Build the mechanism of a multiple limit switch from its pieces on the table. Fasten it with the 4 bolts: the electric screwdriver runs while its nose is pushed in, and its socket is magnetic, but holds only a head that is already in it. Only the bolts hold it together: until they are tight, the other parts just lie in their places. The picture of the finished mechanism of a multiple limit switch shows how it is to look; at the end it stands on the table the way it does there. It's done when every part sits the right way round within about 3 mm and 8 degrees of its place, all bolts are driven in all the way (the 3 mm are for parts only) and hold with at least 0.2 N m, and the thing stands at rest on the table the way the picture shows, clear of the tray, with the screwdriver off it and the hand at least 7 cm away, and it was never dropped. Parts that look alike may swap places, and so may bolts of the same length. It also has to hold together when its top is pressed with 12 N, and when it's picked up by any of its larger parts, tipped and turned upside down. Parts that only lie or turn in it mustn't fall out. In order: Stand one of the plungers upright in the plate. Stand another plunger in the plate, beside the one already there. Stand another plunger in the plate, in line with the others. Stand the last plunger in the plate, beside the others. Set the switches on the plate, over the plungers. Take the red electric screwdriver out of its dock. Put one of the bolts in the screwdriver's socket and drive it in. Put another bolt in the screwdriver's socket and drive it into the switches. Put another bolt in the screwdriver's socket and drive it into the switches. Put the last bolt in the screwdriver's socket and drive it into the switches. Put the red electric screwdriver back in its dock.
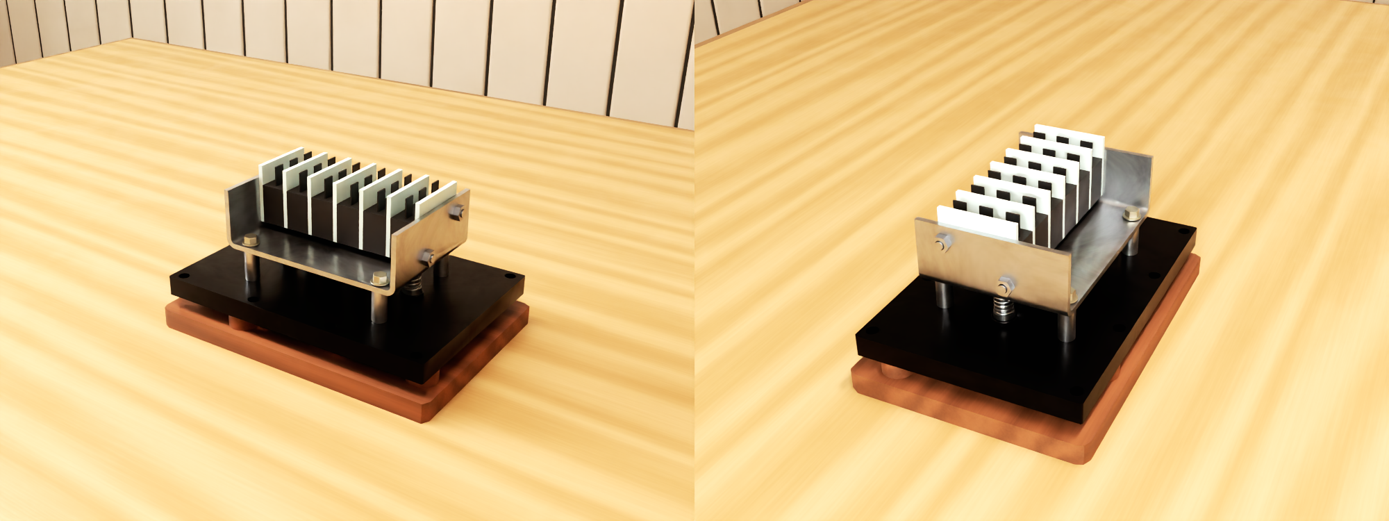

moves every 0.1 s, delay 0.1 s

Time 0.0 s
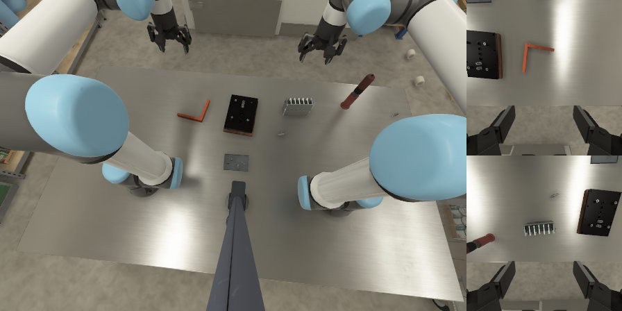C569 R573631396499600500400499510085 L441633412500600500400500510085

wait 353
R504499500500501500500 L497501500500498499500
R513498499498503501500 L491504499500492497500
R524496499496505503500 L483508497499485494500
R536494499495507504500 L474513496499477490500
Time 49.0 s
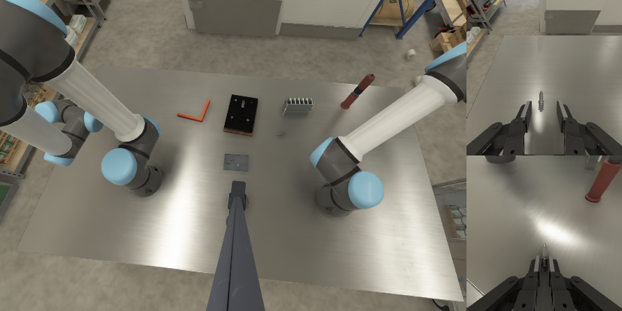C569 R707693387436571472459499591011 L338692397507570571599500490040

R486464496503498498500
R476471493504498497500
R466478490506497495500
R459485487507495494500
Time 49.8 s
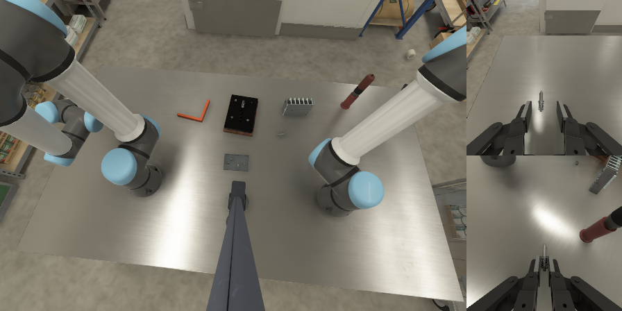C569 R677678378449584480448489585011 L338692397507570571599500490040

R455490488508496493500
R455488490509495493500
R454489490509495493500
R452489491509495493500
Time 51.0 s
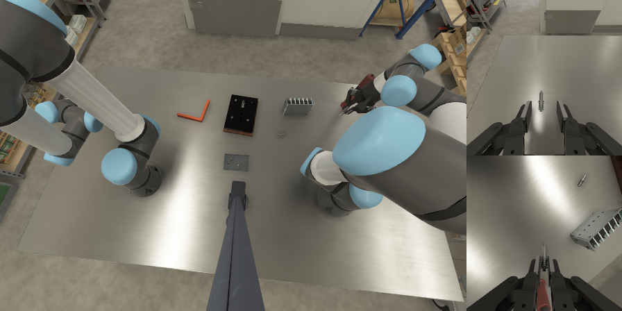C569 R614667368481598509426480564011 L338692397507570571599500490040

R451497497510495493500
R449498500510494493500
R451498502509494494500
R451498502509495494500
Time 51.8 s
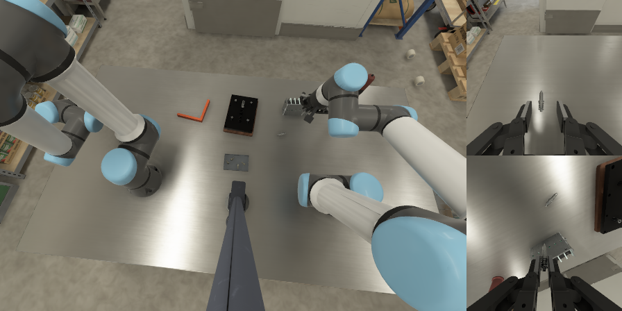C569 R571666369499594535413483545011 L338692397507571570599500490040

R452502509510495493500
R452503511510494493500
R452504512509494494500
R449505512509494493500
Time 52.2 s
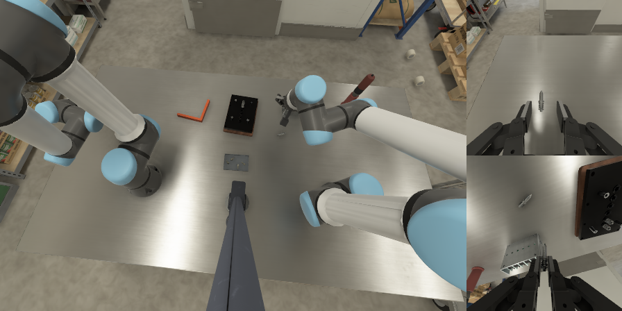C569 R550667373506588547408487536011 L338692397507571570599500490040

R449506513509494493500
R450506515510494493500 L500500500500500500500
R452506515510494493500
R454506515510495494500
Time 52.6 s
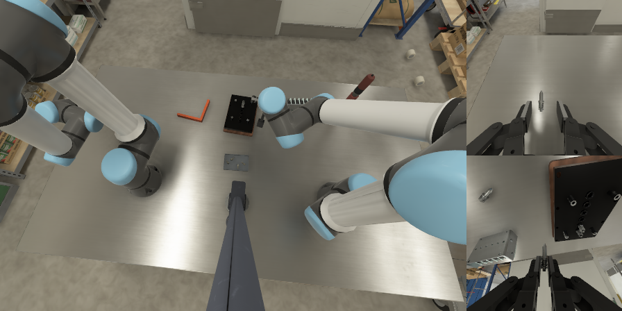C569 R528670379511580560404494527011 L338692397507571570600500490040

R456508513509495494500
R458511512508495494500
R470516508507496496500
R483521505504497497500
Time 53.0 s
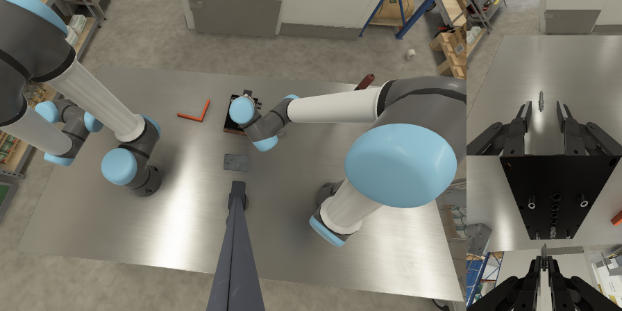C569 R511674383514571569402499521011 L338692397507571570600500490040

R492520503
R497516503501499500500
R499510501
hold
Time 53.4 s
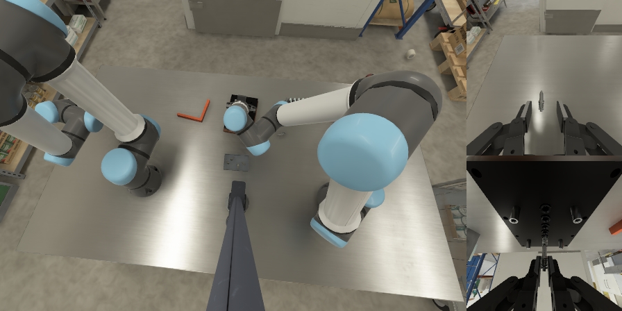C569 R508681384513570571402499519011 L338692397507571570600500490040

hold
hold
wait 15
R500503501
R500508501500501499500
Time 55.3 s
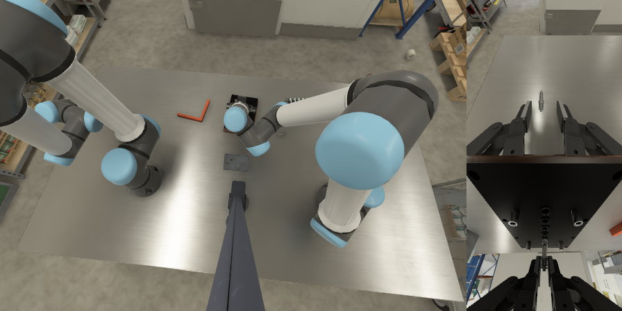C569 R508681384513570571402499519011 L338692397507571570599500490040

R500511501
R499511501
R499508500
R500508500
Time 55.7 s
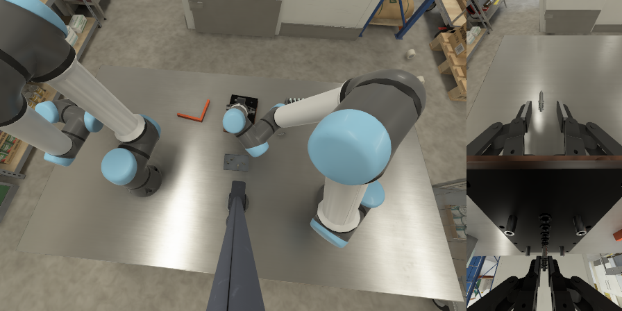C569 R508686384514570570402500520011 L338692397507571570599500490040

R500508500
R500508500
R500507500
R500508500
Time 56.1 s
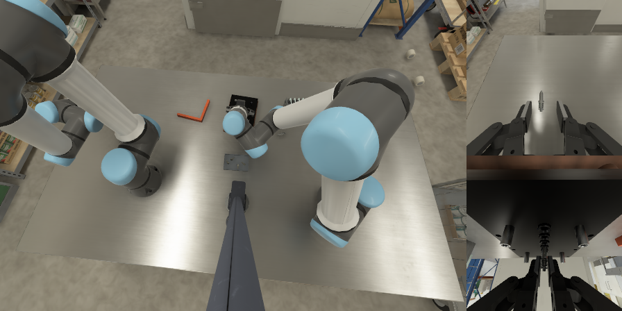C569 R508689384514570570402500520011 L338692397507571570599500490040

R500508500
R500507500
R500505500
hold
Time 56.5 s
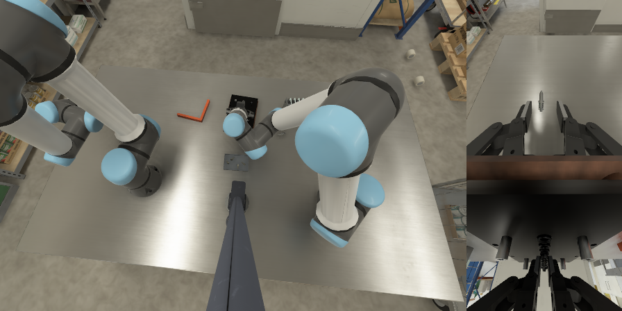C569 R508692384514569571402500520011 L338692397507571570599500490040

hold
hold
hold
hold
hold
hold
hold
hold
hold
hold
hold
hold
hold
hold
hold
hold
hold
hold
R501502500
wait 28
L500501500500500500488
L499507503
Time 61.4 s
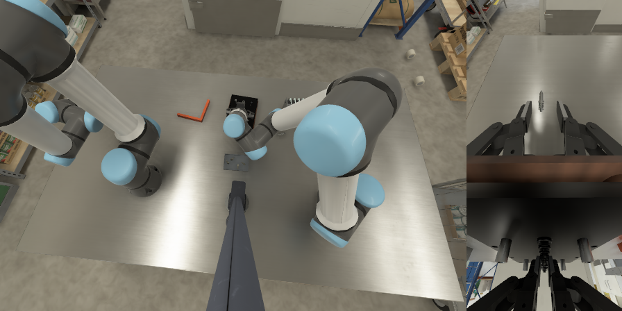C569 R508692384514569571402500519011 L338692397507571570599500490040

L497513506
L497517507
L498517506
L499515504
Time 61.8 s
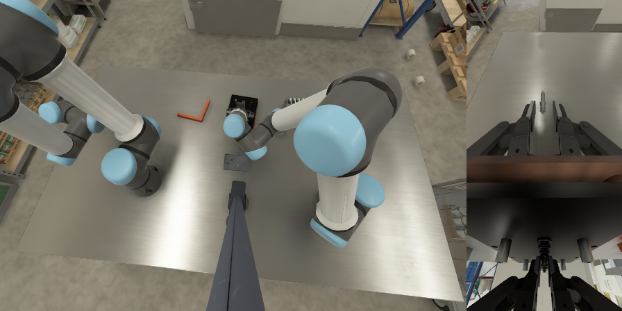C569 R508692384514569571402500519011 L337697399508571570599499490028

L499513501
L499508500
L500503500500500500472
hold
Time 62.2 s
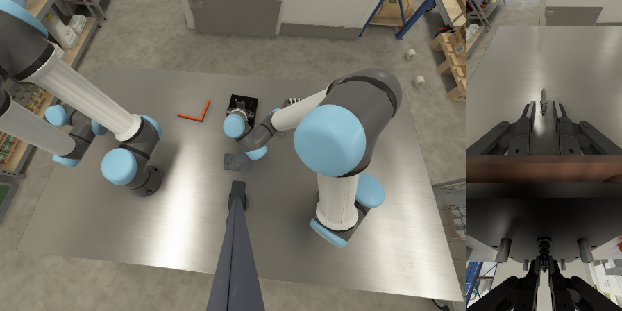C569 R508692384514569571402500519011 L337702400507571570599500490025

hold
hold
hold
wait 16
R500502500500500500514 L499496500
